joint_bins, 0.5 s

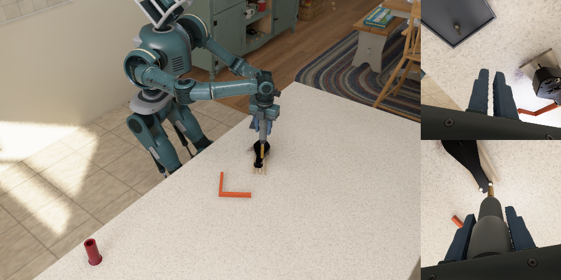R joints 95 26 -88 52 -90 96 -63, 614 -239 229, 0 -1 -100, 100 -2 0, 38. L joints 45 19 -45 89 -117 89 99, 484 27 76, 0 -45 -89, 78 -56 28, 8. Torso joints 367. Base. Camera 1042 -1500 1199, -37 70 -61, 90 44 -4

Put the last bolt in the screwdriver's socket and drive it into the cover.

128 128 128 128 128 128 128 65 119 134 138 128 134 143 185 30 128 128 128 128
